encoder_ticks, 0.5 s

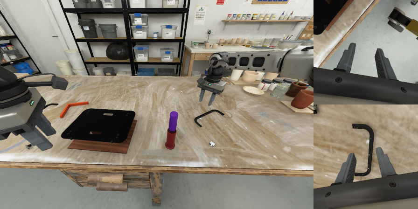R joints 111 46 -124 69 -70 78 -107, 535 -360 145, 0 0 -100, 83 55 0, 40. L joints 98 61 -78 122 -76 104 -9, 351 235 233, 0 1 -100, -95 -30 0, 39. Torso joints 347. Base. Head -11 37. Camera 125 -16 475, 78 -15 -60, -19 -98 0
3307,2570,633,2834,1257,2935,834,40,3162,2742,1163,3439,1181,3236,1947,39,347,0,0,2048,1924,2468

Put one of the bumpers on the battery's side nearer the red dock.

3128,2491,658,2545,1303,2885,787,40,3162,2742,1163,3439,1181,3236,1947,39,347,0,0,2048,1924,2469
